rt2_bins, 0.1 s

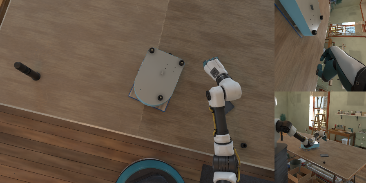R 630 -565 156, 35 -60 -72, 86 51 0, 3, tips 18 34 106, 18 61 108, 7 43 74, -10 40 65, -21 39 59. Base. Camera 453 -78 1259, 18 -7 -98, -38 -92 0

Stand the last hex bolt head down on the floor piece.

0 128 128 128 128 128 128 245 128 128 128 128 128 128 128 128 128 128 128 128 128 128 128 127 132 121
